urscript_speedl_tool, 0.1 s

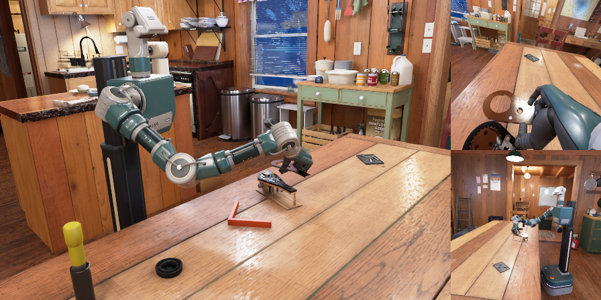R 212 471 1202, -19 90 40, 88 -3 48, 23, tips 16 21 107, 17 73 108, 7 45 63, -10 43 56, -22 41 51. Base. Camera 558, -1 30 95, 100 4 0

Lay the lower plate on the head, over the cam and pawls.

speedl(in_tool([-0.003, -0.069, 0.008, 0.02, 0.08, 0.01]), a=5)
rq_move(234)
set_thumb([0.000, 0.000, 0.000])
set_index([0.000, 0.000, 0.000])
set_middle([0.000, 0.000, 0.000])
set_ring([0.000, 0.000, 0.000])
set_little([0.000, 0.000, 0.000])
set_base([0.000, 0.000, 0.00])
